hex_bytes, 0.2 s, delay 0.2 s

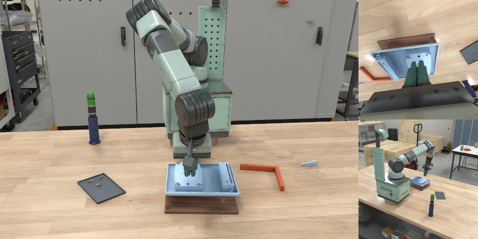R 34 445 792, -2 93 36, -100 0 -6, 7. Camera 573, 0 35 94, 100 -1 0

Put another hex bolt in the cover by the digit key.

8357937FD79E76E74EF30
